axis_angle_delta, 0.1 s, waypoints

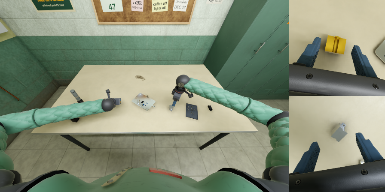R 631 -257 110, 0 1 -100, -87 49 0, 70. L 682 237 82, 76 1 -65, 1 -100 0, 60. Base. Head -1 47. Camera 141 -1 720, 67 -1 -74, -1 -100 0

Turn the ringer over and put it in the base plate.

right position: 0.0 -0.1 0.0
left position: 1.7 0.0 -2.5; rotation: -0.13 0.99 -0.01 0.5
base: 0.0 0.0 0.0
head: -0.5 0.3
